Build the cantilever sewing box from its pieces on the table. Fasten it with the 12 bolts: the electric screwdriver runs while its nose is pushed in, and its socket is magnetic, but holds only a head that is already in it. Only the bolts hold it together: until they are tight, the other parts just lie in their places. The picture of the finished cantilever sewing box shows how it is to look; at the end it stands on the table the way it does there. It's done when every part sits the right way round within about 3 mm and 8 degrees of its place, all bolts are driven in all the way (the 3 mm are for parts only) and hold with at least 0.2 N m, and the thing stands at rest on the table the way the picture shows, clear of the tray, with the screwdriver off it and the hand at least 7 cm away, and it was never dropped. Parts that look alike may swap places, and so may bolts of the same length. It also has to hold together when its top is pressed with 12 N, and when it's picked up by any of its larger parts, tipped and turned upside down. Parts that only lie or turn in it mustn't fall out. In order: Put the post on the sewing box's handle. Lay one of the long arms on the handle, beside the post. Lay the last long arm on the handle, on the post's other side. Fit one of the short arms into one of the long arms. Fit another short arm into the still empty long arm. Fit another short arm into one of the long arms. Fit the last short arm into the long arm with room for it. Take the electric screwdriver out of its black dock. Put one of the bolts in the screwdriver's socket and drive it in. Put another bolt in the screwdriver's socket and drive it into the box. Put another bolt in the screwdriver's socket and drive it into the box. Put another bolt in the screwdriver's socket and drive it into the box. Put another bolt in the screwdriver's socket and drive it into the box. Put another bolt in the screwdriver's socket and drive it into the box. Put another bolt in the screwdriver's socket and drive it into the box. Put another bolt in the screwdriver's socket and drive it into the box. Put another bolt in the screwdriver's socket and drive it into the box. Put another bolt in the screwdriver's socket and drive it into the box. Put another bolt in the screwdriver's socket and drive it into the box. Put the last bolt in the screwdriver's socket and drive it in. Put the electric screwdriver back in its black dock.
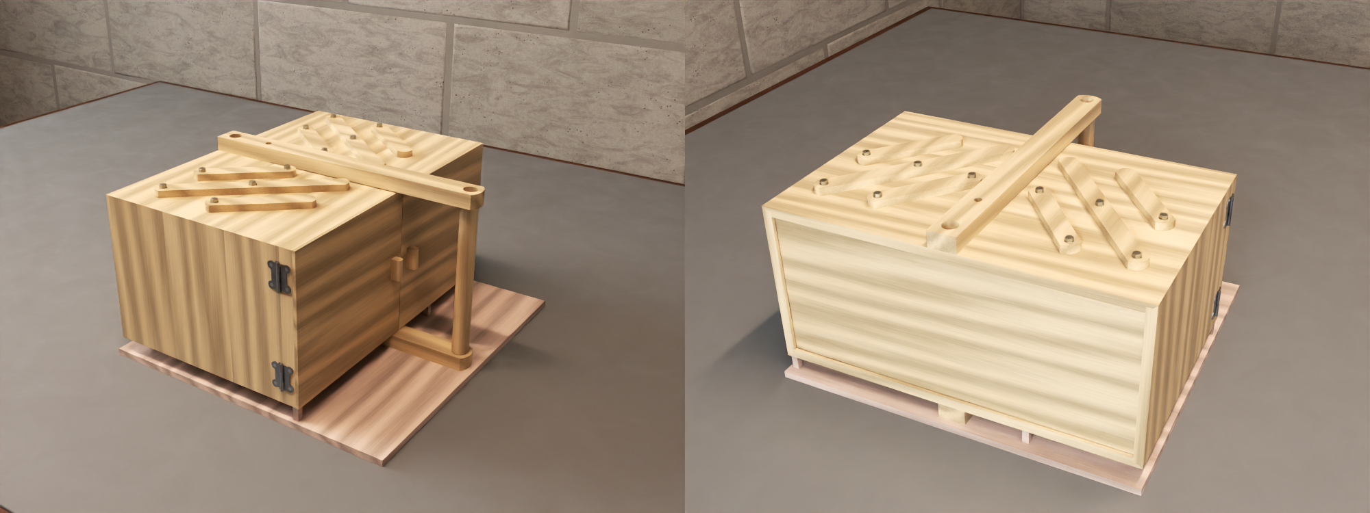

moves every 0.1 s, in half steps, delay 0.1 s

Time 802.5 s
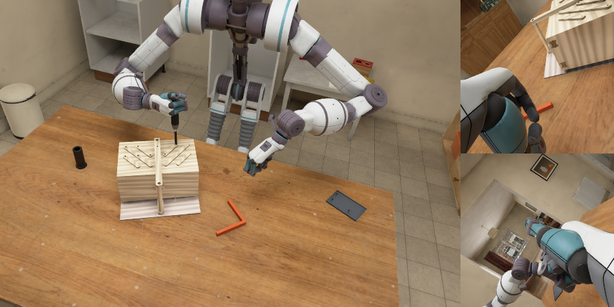C541 R482693547595494531531497405000t584618599i532546576m507544571e392731660 L552751511500600502582498558000t524454633i527429636m509446593e672697582

L603524475503540503500
L603522475503540503500
L603522473505540503500
R500506500 L599526474504542501500
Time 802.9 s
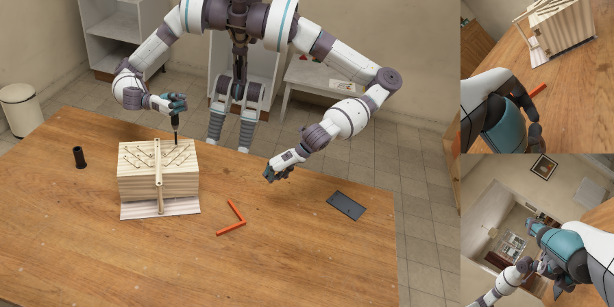C541 R482693547595494531531497405000t584618599i532546576m507544571e392731660 L573756506500600504595499532000t524454633i527429636m509446593e681679584

R499506498 L597526475504542501500
L595526477504542501500
L597526481504542501500
L599528482504542501500
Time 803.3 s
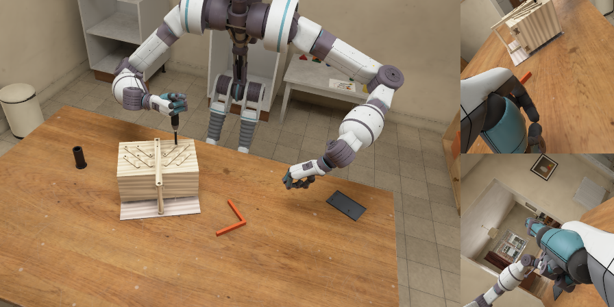C541 R482693547595494531531497405000t584618599i532546576m507544571e392731660 L594761502500600506600500504000t524454633i527429636m509446593e681678584

L598528478504542499500
R499506498 L597530475506542498500
L597528475506542498500
L597528476506542498500
